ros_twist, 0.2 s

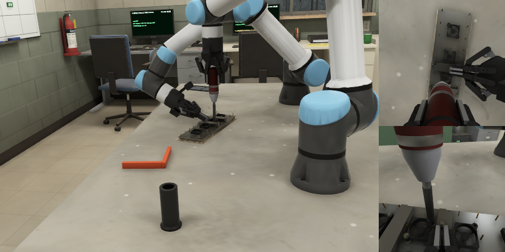R 440 -6 49, -86 15 -49, 18 98 0, 2. L 391 -14 197, 0 -1 -100, 98 -18 1, 36. Camera 209 1367 463, 19 -93 -31, -98 -18 -5

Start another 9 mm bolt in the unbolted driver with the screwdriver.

right_twist: {linear: {x: 0.000, y: 0.000, z: 0.000}, angular: {x: 0.00, y: 0.00, z: 0.00}}
right_gripper: {position: 0.000}
left_twist: {linear: {x: 0.003, y: -0.003, z: 0.075}, angular: {x: 0.00, y: 0.00, z: 0.00}}
left_gripper: {position: 0.027}
